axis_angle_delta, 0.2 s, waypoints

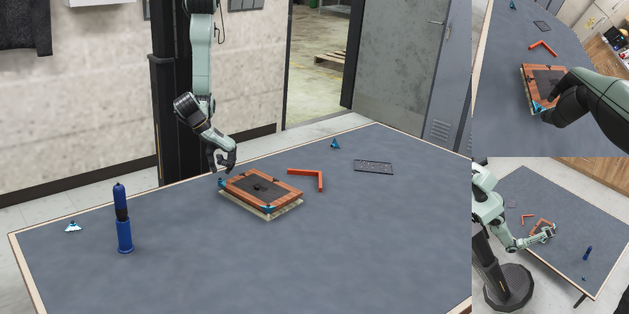R 436 -146 99, 0 -7 -100, 62 79 -5, 13, tips 20 33 149, 21 79 150, 8 52 89, -13 49 79. Base. Camera 1615 -898 836, -74 51 -44, 56 83 1

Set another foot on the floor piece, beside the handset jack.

position: 0.0 -0.2 0.0; rotation: 0.03 0.05 -1.00 0.2; thumb: 0.0 0.0 0.0; index: 0.0 -0.1 0.0; middle: 0.0 0.0 -0.1; ring: 0.0 0.0 0.0
base: 0.0 0.0 0.0
